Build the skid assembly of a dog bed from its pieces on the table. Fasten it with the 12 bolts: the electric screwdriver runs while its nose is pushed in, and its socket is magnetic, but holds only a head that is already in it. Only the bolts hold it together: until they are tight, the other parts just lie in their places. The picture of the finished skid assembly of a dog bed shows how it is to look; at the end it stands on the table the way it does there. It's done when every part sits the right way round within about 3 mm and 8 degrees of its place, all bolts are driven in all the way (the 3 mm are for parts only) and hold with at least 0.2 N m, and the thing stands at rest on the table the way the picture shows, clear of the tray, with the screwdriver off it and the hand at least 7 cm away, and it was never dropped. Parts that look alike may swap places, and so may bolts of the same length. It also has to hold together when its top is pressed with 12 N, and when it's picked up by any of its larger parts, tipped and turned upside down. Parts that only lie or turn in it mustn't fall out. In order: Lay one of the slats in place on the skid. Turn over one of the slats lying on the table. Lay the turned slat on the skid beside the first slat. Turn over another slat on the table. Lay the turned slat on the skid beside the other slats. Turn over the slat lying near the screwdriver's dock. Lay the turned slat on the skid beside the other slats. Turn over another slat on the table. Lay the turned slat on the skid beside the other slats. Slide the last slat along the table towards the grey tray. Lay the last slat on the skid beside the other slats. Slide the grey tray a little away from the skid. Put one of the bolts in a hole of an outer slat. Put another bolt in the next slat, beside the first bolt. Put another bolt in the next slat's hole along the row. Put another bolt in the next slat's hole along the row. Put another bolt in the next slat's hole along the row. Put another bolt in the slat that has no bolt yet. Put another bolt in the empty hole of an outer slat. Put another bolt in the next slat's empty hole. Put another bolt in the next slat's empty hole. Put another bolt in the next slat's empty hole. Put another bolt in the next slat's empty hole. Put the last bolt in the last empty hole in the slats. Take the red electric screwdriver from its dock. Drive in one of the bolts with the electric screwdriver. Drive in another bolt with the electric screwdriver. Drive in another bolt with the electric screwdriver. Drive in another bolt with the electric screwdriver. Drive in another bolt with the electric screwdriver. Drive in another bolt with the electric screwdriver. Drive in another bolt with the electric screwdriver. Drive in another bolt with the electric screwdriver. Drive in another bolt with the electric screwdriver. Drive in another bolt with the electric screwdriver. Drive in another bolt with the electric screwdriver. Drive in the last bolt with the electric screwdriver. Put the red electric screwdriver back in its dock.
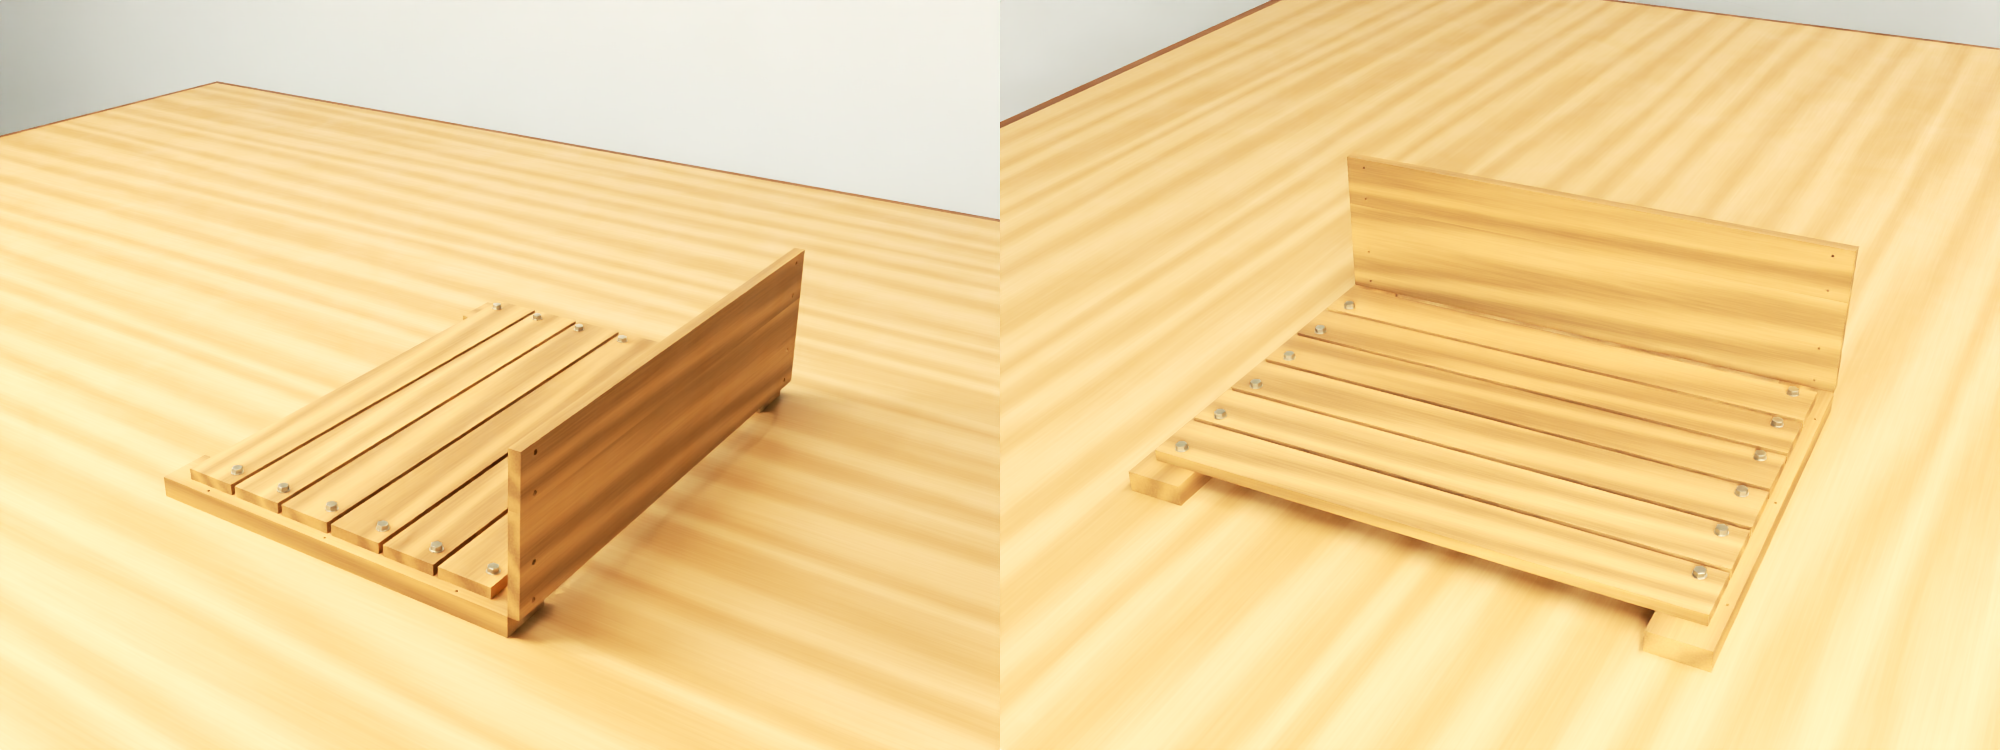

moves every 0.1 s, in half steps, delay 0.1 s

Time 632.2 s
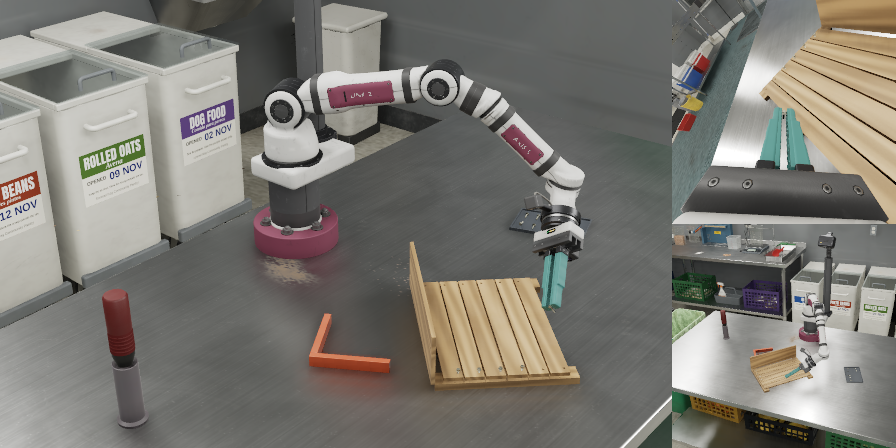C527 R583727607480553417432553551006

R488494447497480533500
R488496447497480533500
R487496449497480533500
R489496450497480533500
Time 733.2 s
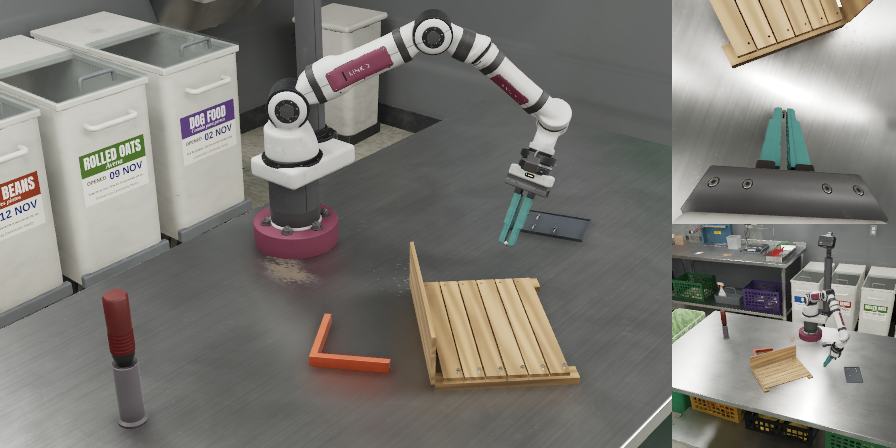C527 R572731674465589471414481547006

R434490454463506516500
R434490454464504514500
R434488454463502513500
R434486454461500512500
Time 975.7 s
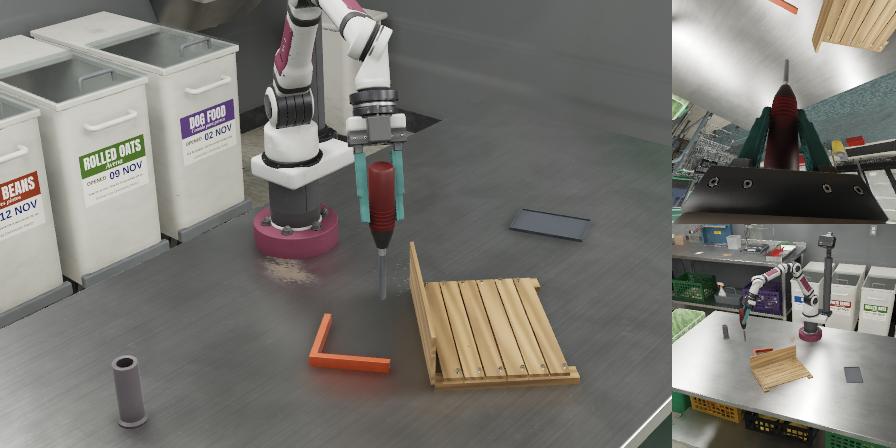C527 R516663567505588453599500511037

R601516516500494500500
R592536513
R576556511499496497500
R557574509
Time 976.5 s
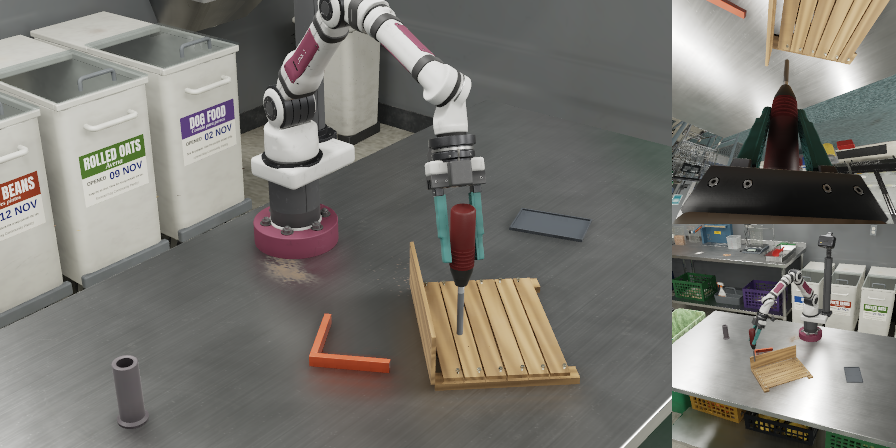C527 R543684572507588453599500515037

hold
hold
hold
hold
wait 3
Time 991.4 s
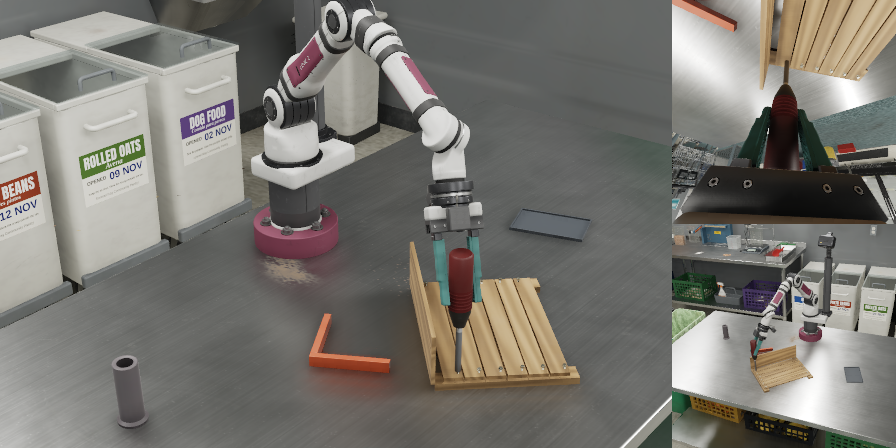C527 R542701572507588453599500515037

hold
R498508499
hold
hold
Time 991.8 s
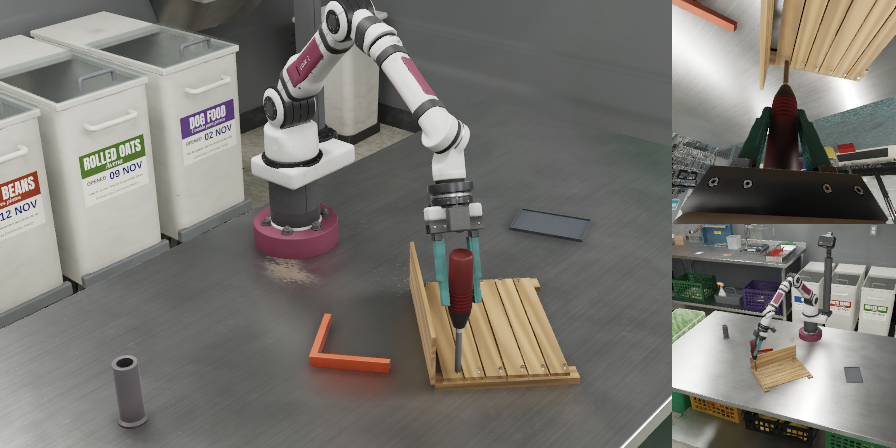C527 R542702572507588454599500515037

R500508500
hold
hold
hold
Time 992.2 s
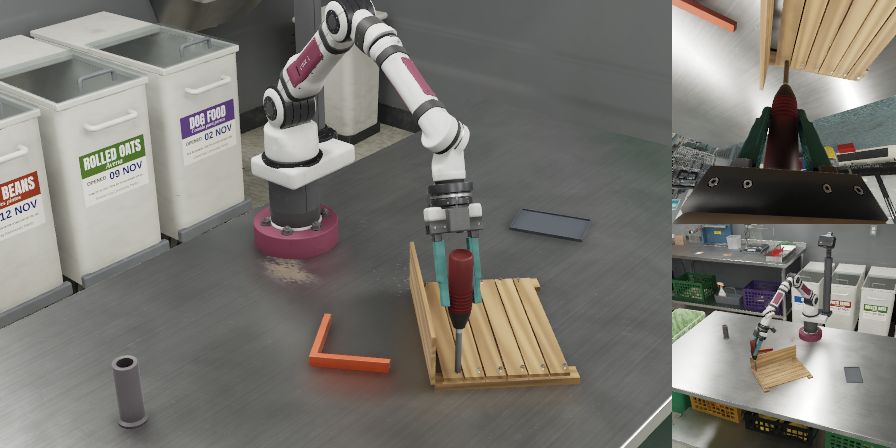C527 R542702572507588454599500515037

hold
R500508500
hold
hold
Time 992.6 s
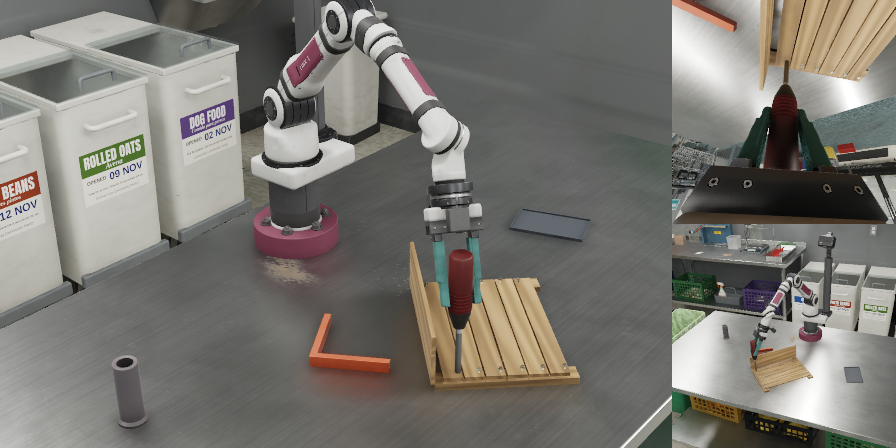C527 R542702572507588454599500515037

hold
R500508500
hold
hold
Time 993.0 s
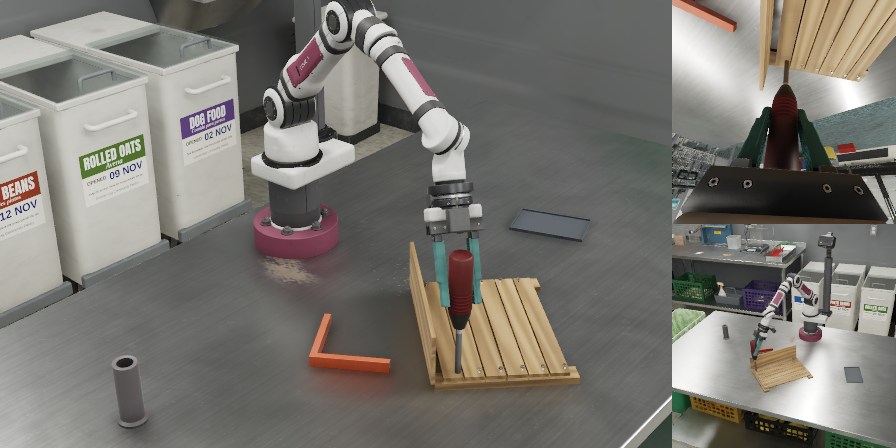C527 R542702572507588453599500515037

hold
R498508499
hold
hold
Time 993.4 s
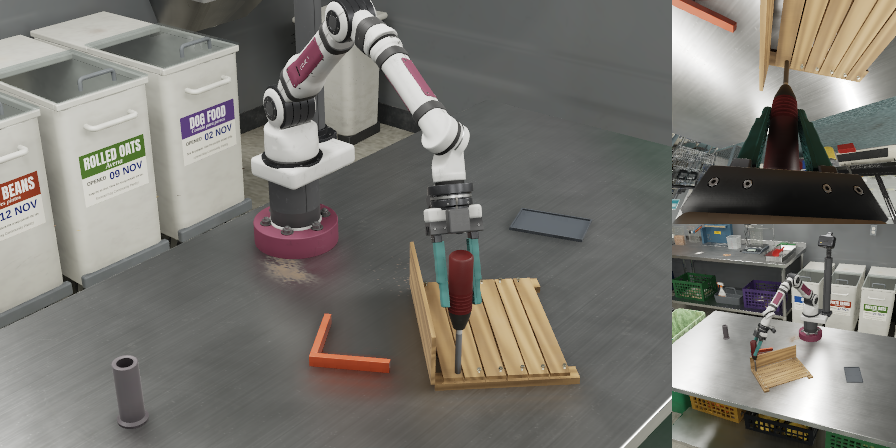C527 R542702572507588454599500515037

hold
hold
hold
hold
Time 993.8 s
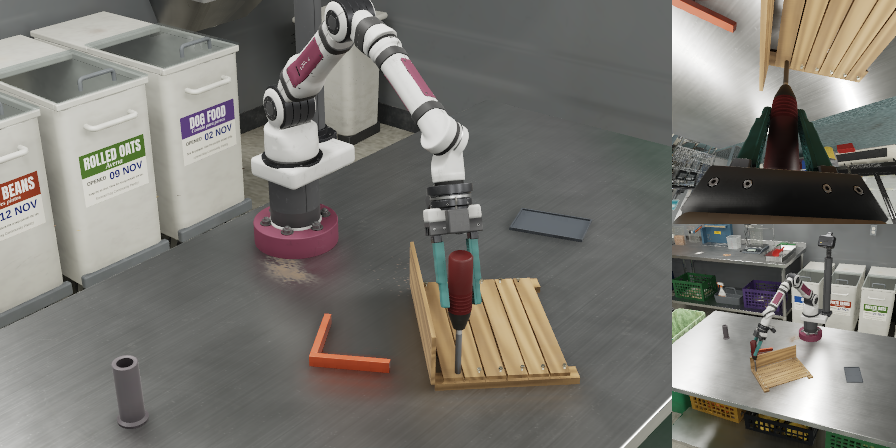C527 R542702572508588454599499515037

hold
hold
hold
hold
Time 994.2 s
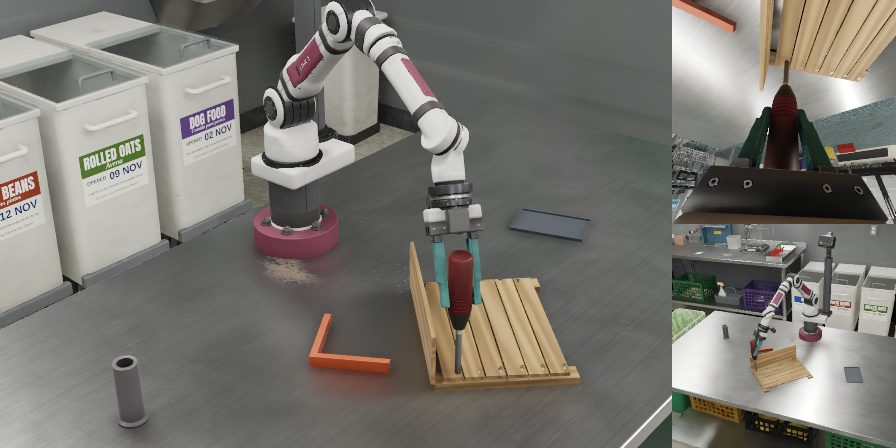C527 R542702572507588454599499515037

hold
hold
hold
hold
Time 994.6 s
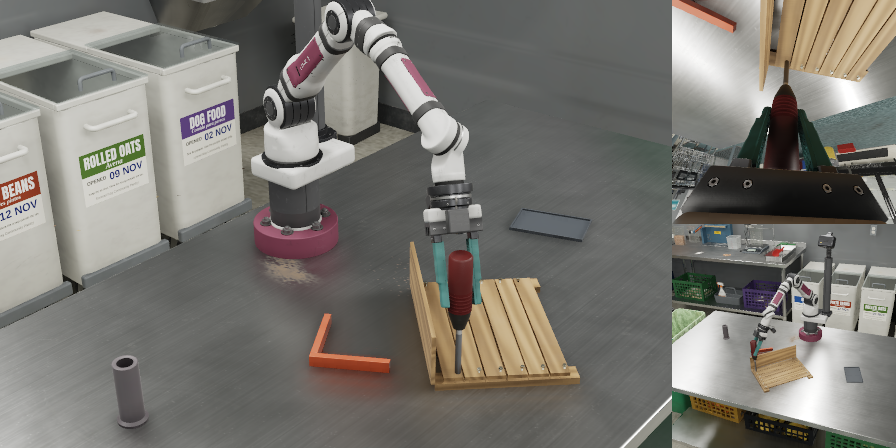C527 R542702572507588454599499515037

hold
hold
hold
hold
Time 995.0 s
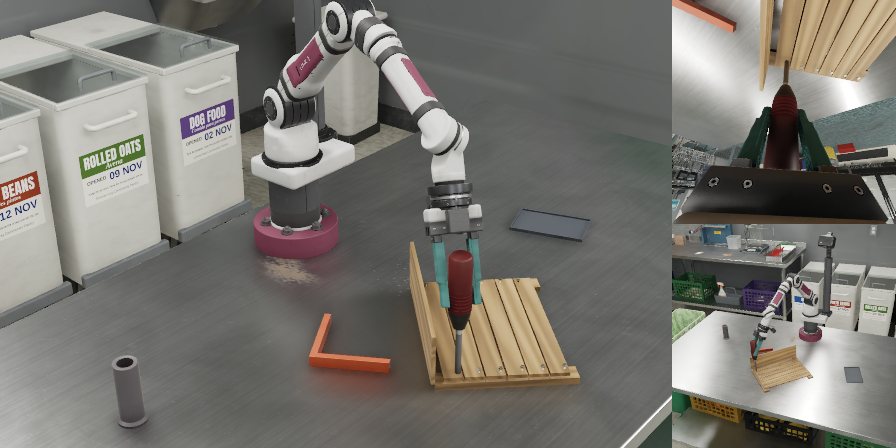C527 R542702572507588454599499515037

hold
hold
hold
hold
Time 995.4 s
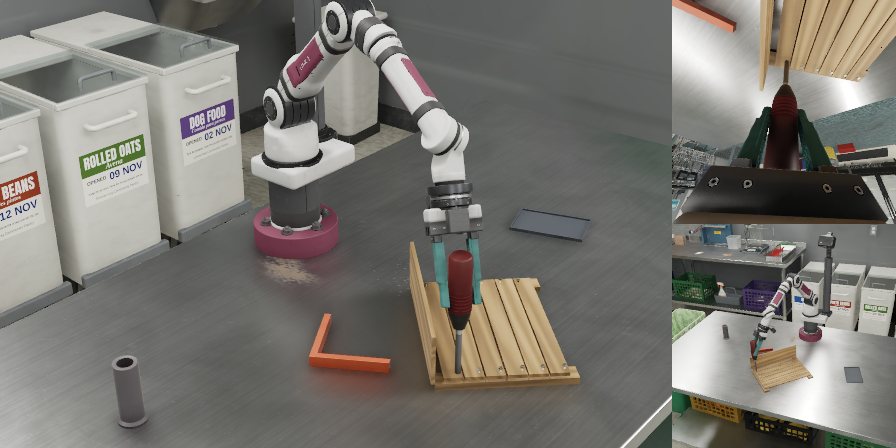C527 R542702572507588454599499515037

hold
R500506500
R500504500
R503502499499500502500
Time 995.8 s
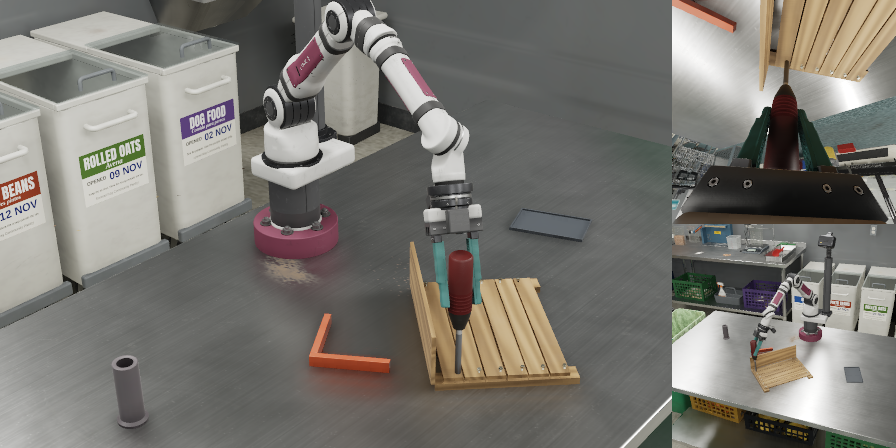C527 R542702572507588454599500515037

R509502500499500506500
R520502502498500512500
R529504502498500520500
R533506503496500523500
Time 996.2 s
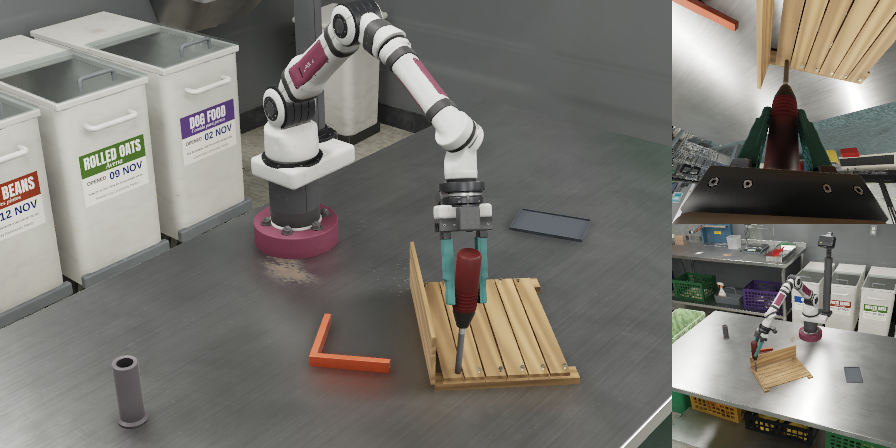C527 R545702573500588453599508514037

R536508505495498525500
R536510505495498525500
R535512504495498525500
R532512504495498520500
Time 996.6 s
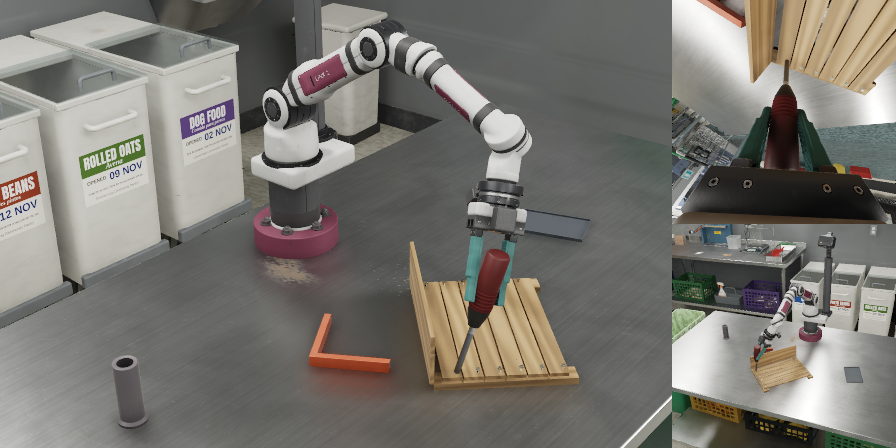C527 R552703574480585450594530514037

R526508503496498516500
R521504500497500510500
R513494498499500502500
R507486499500498496500
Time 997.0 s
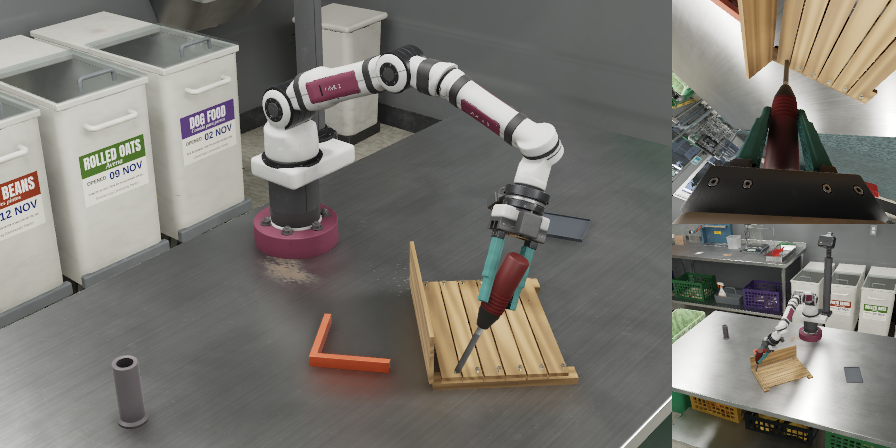C527 R556704574470581449590542513037

R497480501501498489500
R491476500503498483500
R488474498504498477500
R486474497507496472500
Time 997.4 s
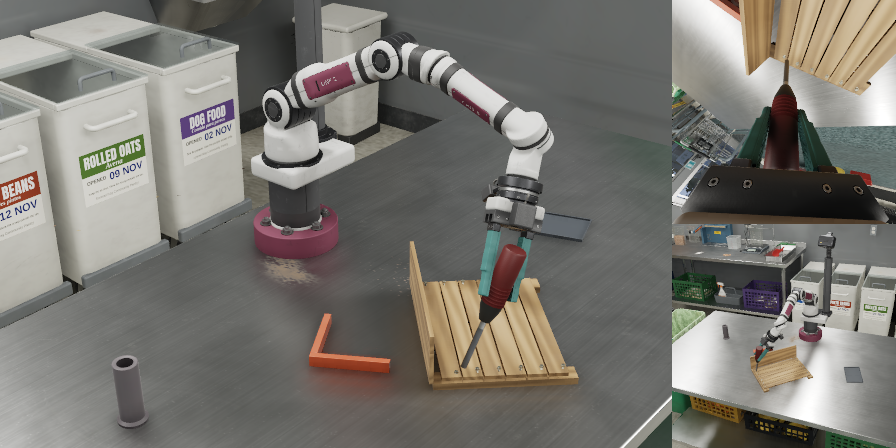C527 R556700574479584449593532515037

R486480497506496469500
R486486497506496469500
R488494498506496473500
R488498498506496478500
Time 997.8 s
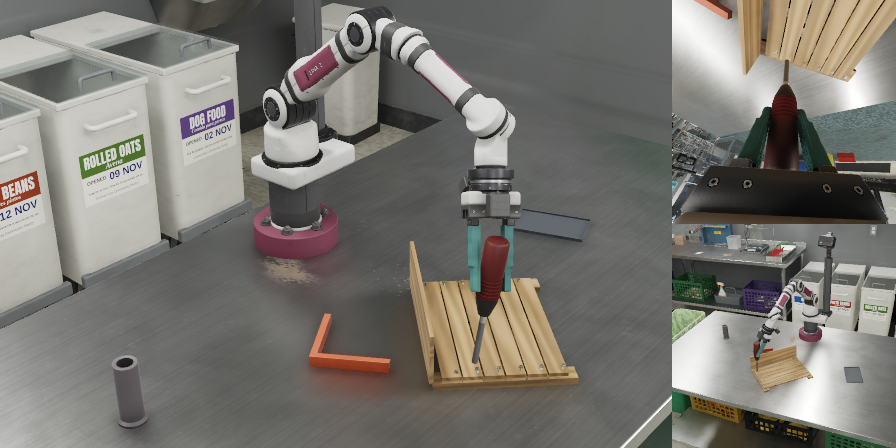C527 R553697573497588452597513518037

R490498497502498485500
R492498498500500491500
R496498500
hold
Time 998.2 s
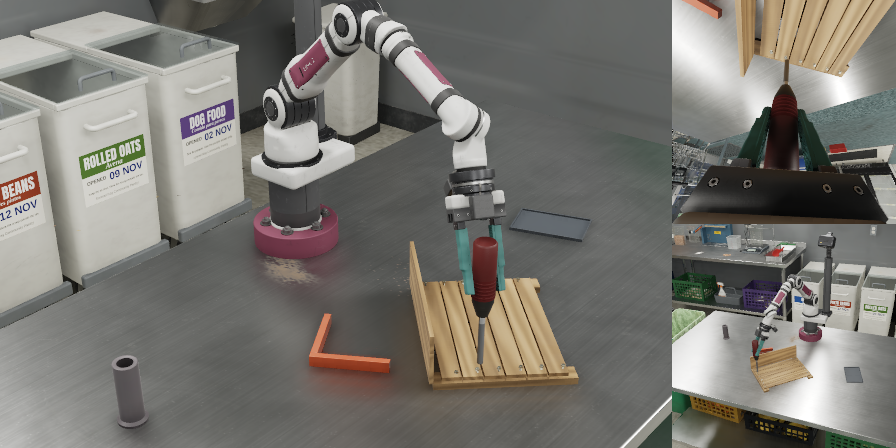C527 R551697573509588454598500520037

hold
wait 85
R497500501
R497502501
R497504501
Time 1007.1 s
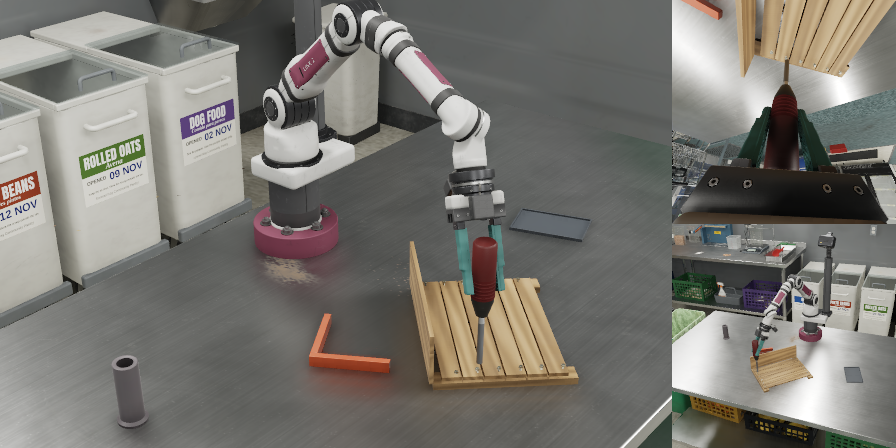C527 R551697573509588454598500520037

R497504501
R497504501
R498504499
R500506500
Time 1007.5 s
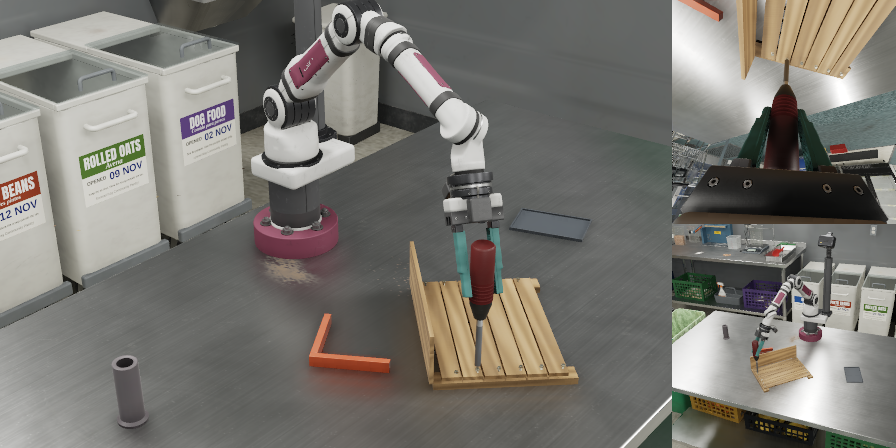C527 R551698573509588454598500520037

R500506500
R500506500
R500506500
R499510502
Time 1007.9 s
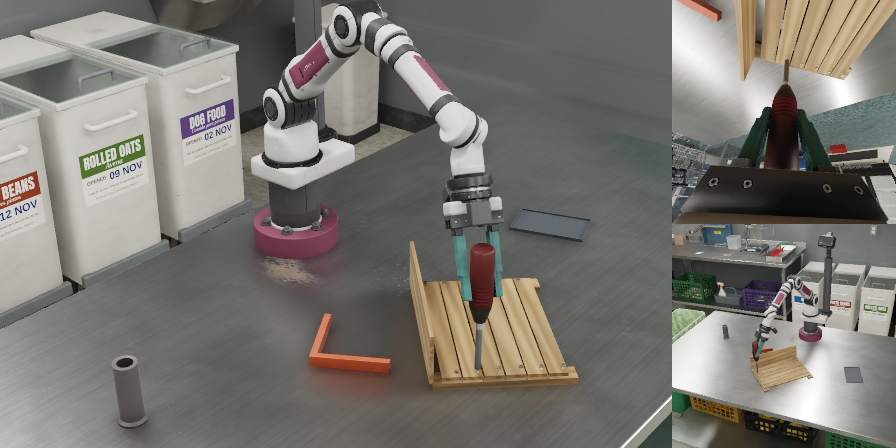C527 R551700573509588454598500520037

R499512502
R499512502
R498512499500500500500
hold
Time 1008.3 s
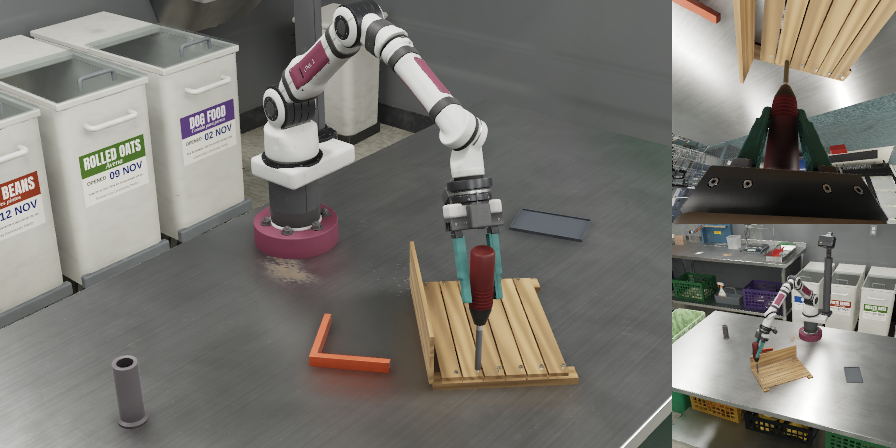C527 R551701573509588454598500520037

hold
hold
hold
hold
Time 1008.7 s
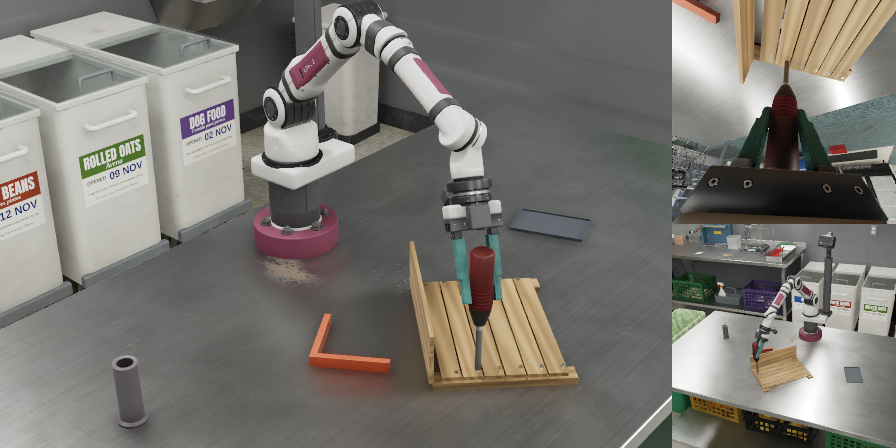C527 R550701573509588454598500520037

hold
R500510500
hold
hold
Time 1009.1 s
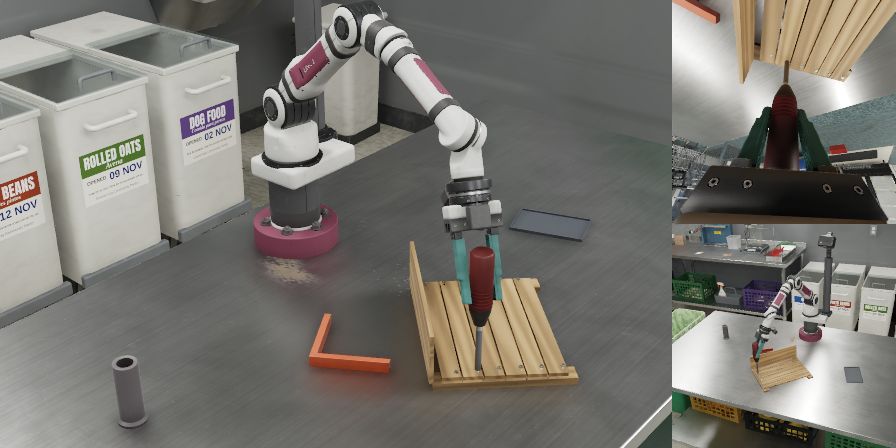C527 R550701573509588454598500520037

hold
hold
hold
hold
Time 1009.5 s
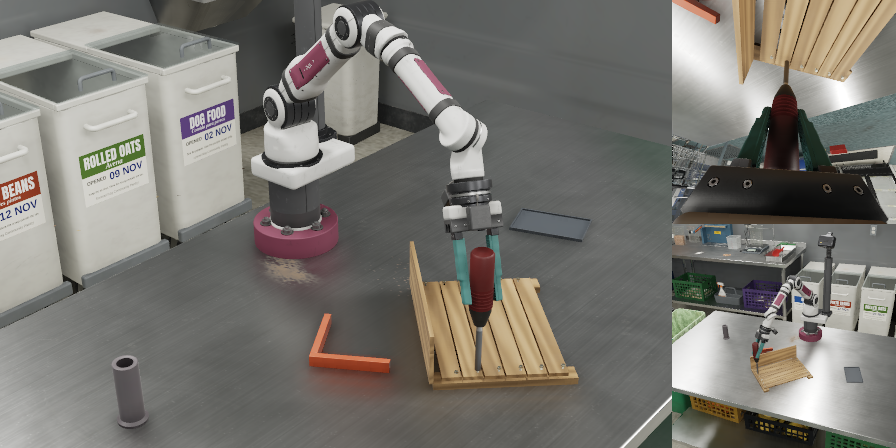C527 R551701573509588454598500520037

R498508499
hold
R498510499
hold
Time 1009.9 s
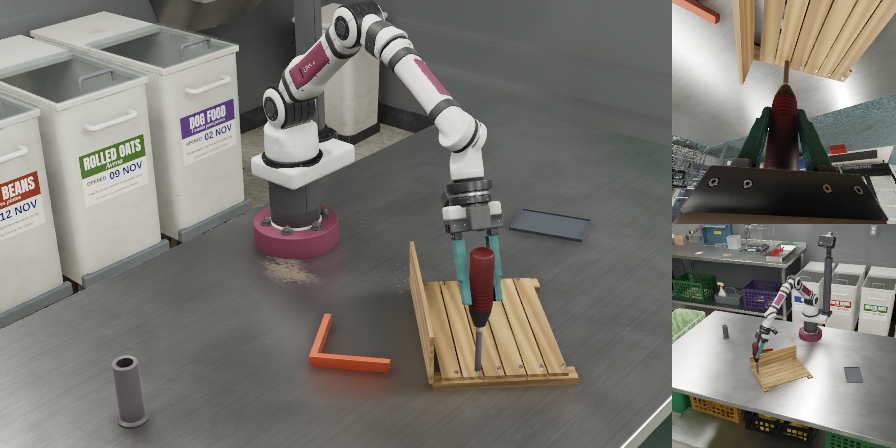C527 R550701573510588454598500520037

hold
hold
hold
hold
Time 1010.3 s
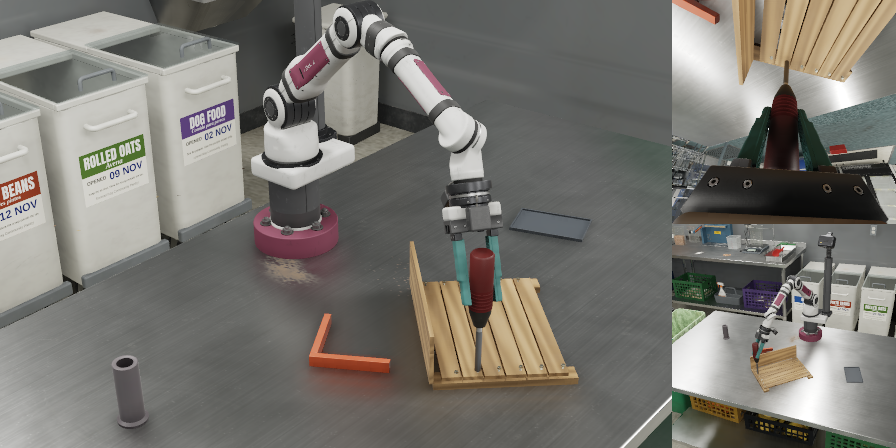C527 R550702573510588454598500520037

hold
hold
hold
R500510500
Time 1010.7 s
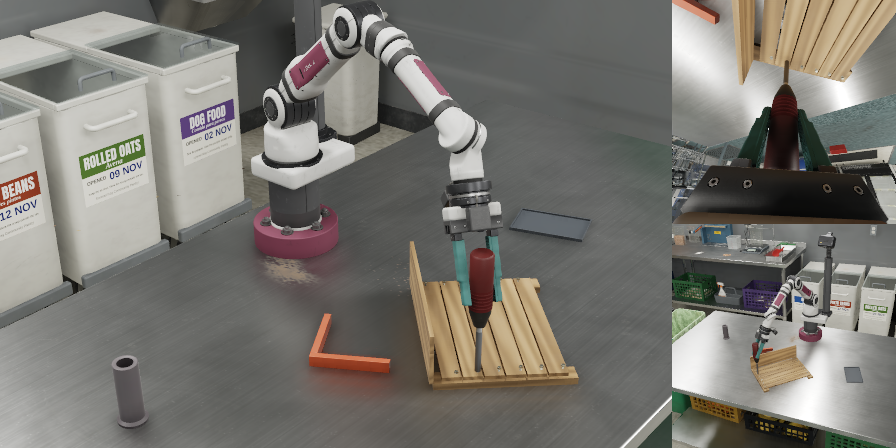C527 R550702573510588454598500520037

hold
hold
hold
hold
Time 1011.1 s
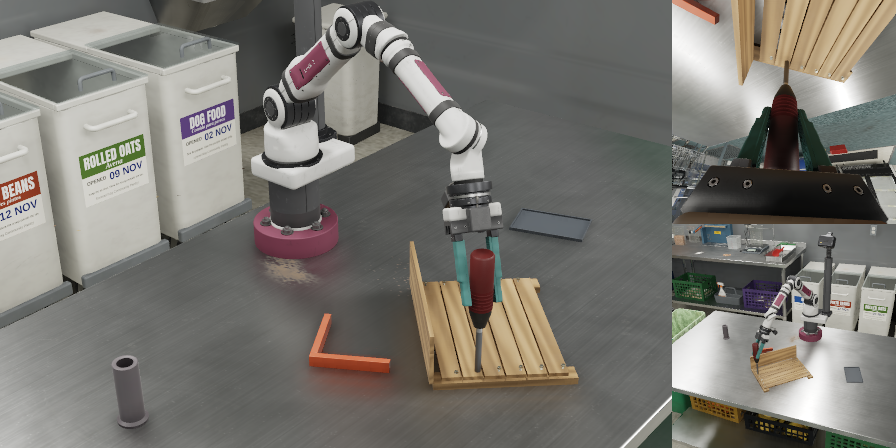C527 R551702573509588454598500520037

hold
hold
hold
hold
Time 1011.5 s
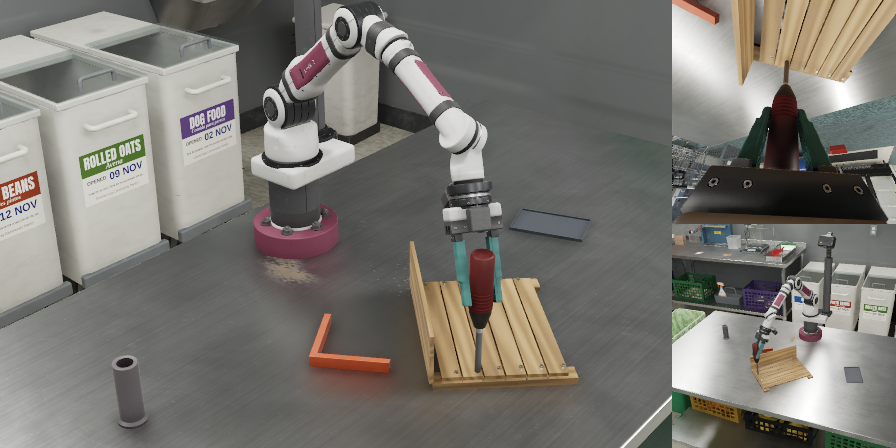C527 R551702573509588454598500520037

R498508499
hold
hold
hold
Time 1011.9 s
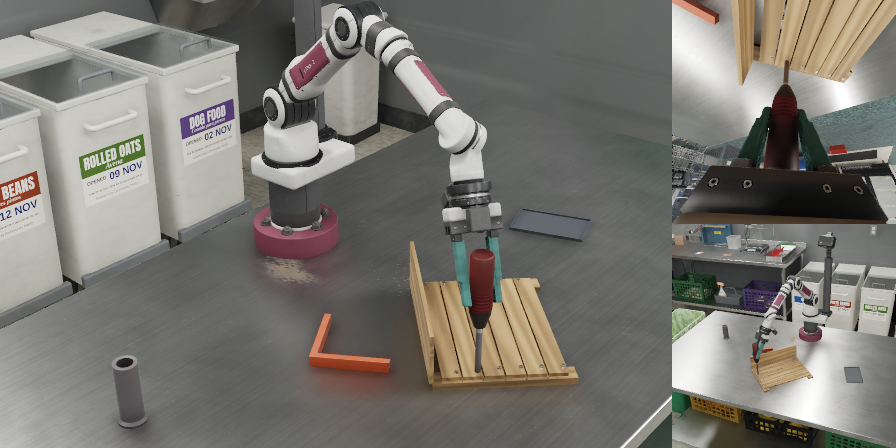C527 R551702573510588454598500520037

hold
hold
hold
hold
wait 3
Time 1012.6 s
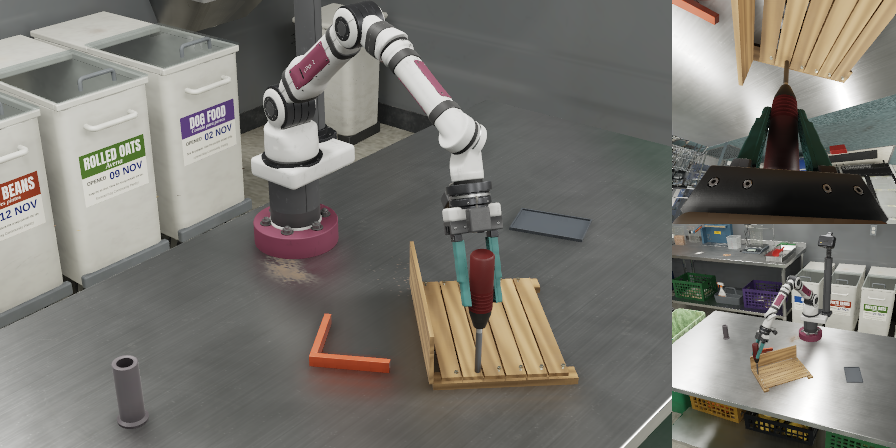C527 R550702573509588454598500520037

hold
hold
hold
hold
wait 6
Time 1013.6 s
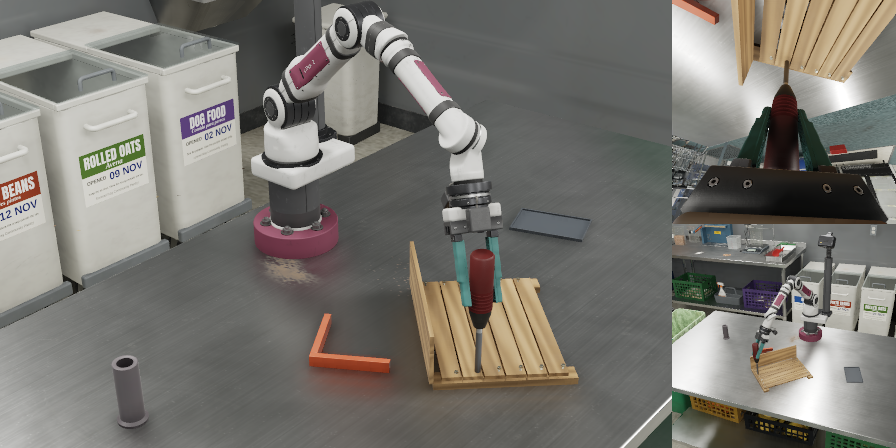C527 R550702573509588454598500520037

hold
hold
hold
hold
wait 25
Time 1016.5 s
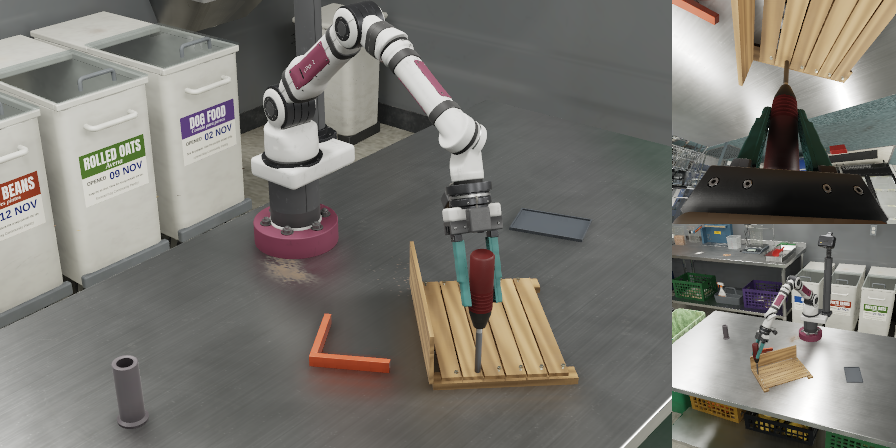C527 R550702573509588454598500520037

hold
hold
hold
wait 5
R501506498
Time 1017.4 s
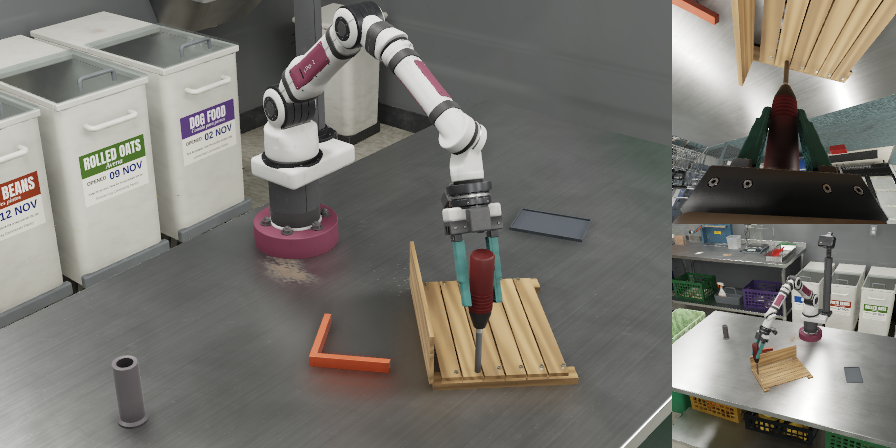C527 R550702573509588454598500520037

R501502498
R506502501498500503500
R515502502497500510500
R524504502497500517500
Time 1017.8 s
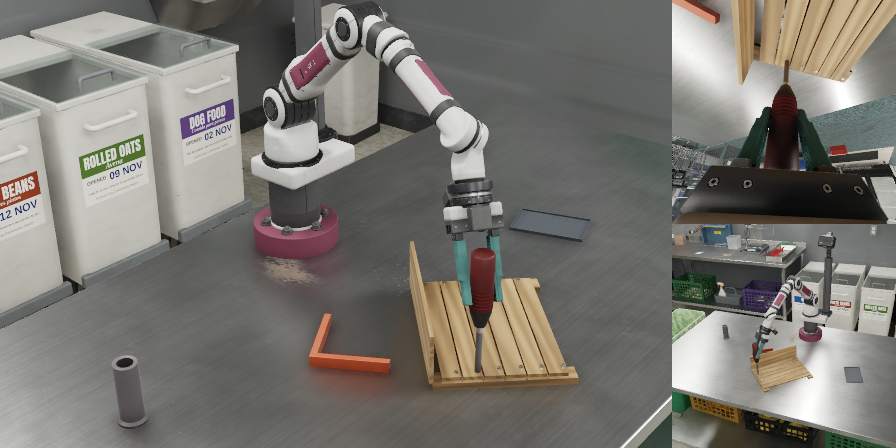C527 R551702573508588454598501520037

R530506503495500520500
R535508506493498524500
R537508507492498526500
R535510506493498524500
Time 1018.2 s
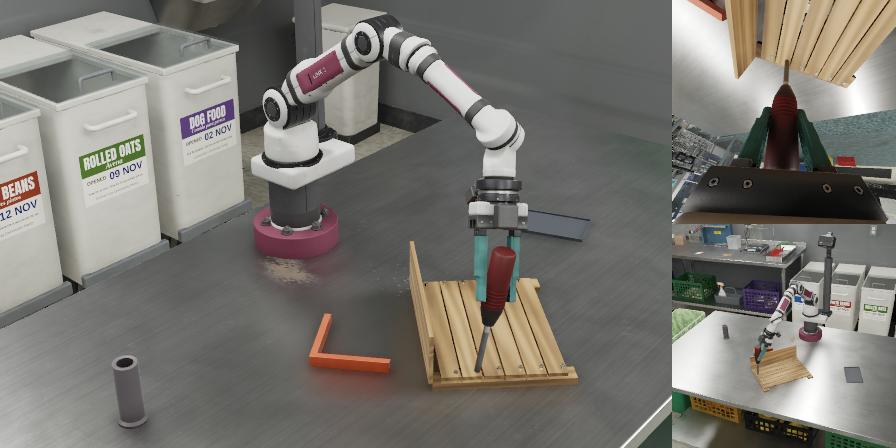C527 R556702574492587451596519519037

R534512505493498524500
R530510503495498520500
R524506502497498514500
R516498500
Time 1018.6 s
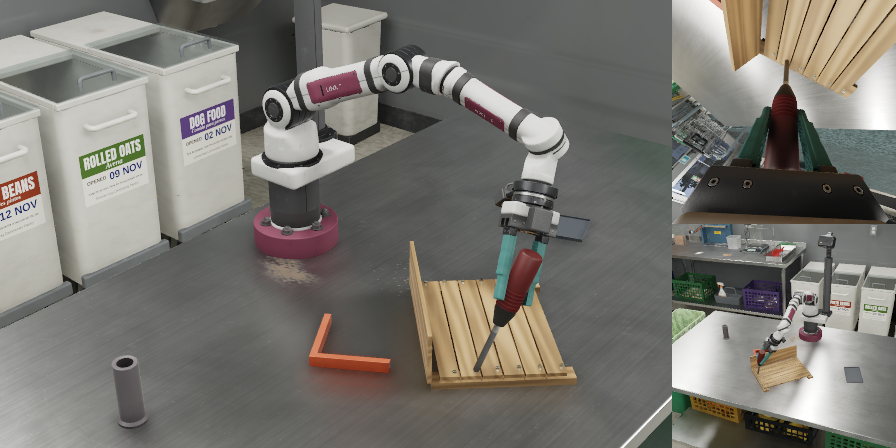C527 R563704576475582448590539519037

R510490499
R501482498500500491500
R494476499503500486500
R489474499505498480500
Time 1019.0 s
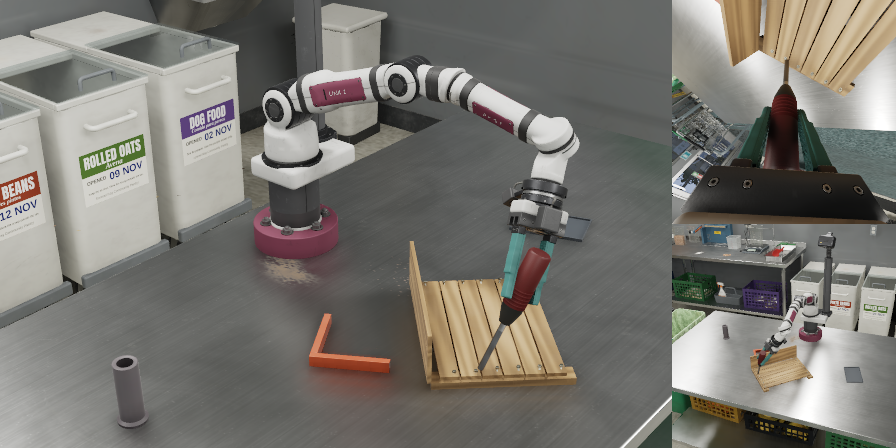C527 R565703575476581447590539519037

R486474497506496473500
R487478495509496468500
R487484495509496468500
R487492495507496472500
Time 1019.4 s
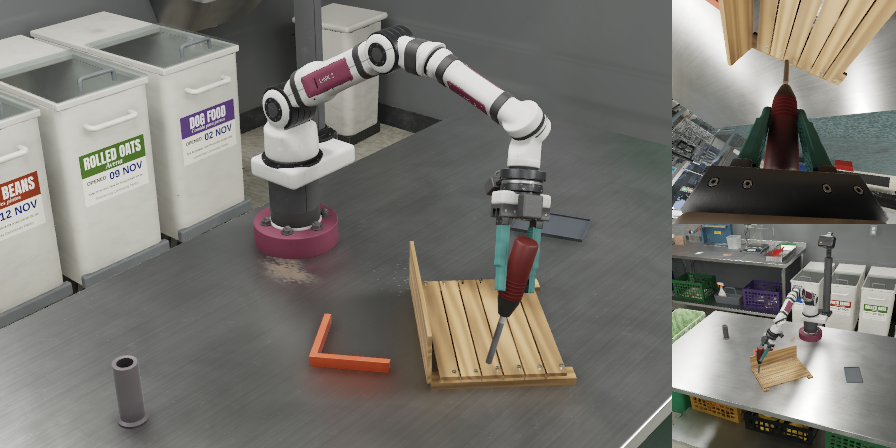C527 R562698575493587451595521522037

R487496495505496475500
R489498496505498482500
R492496498504500489500
R496496500501500494500
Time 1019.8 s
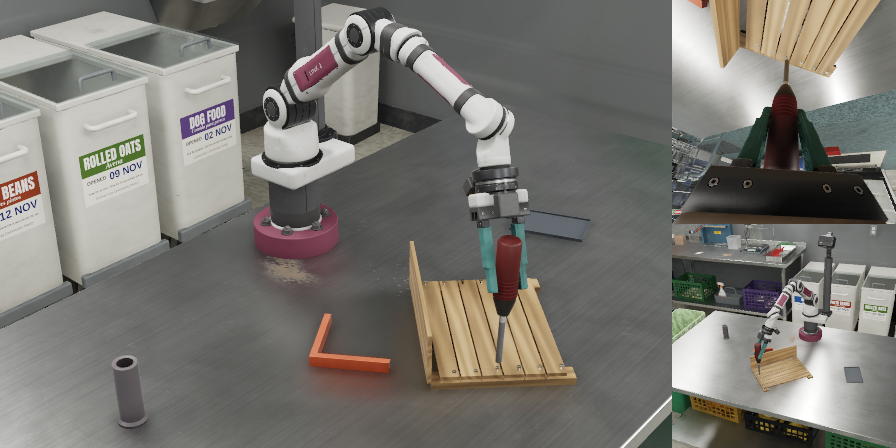C527 R560697573509588454597503525037

R498498499
hold
hold
hold
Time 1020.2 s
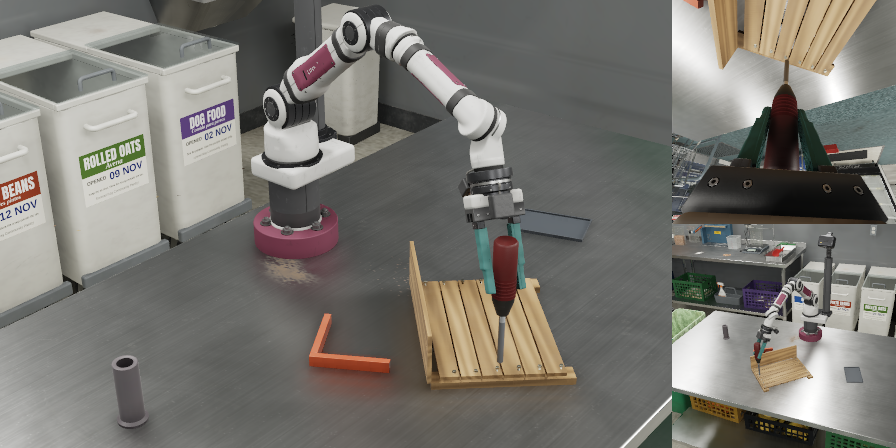C527 R559697573512588455597500525037

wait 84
R497500501
R495504502
hold
R497504501
R499504502
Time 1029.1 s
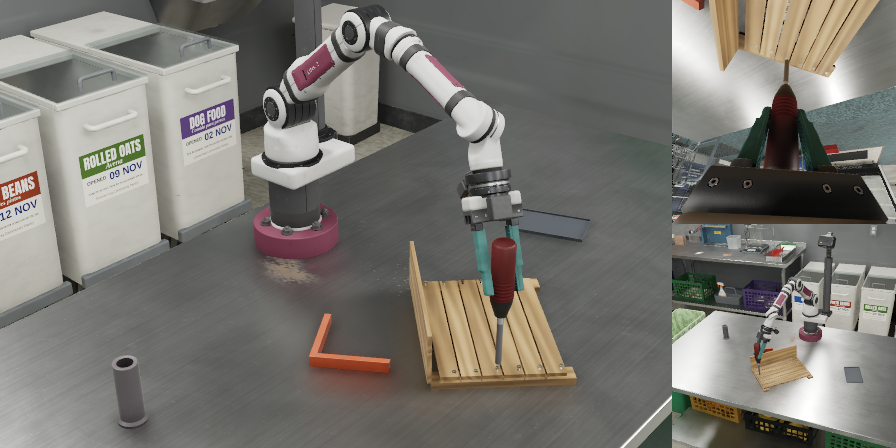C527 R559698573512588455597500525037

R499506502
R500506500
R500506500
R500506500
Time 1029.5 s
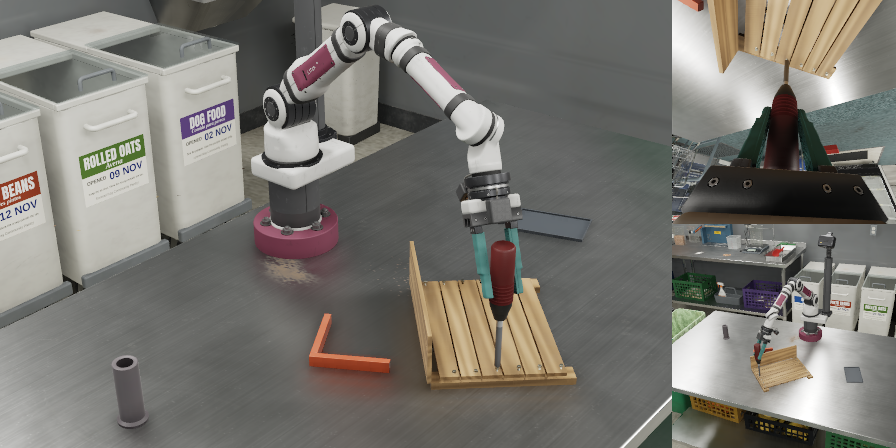C527 R558699573512588455597500525037

R500506500
R500510500
R500512500
R500512500
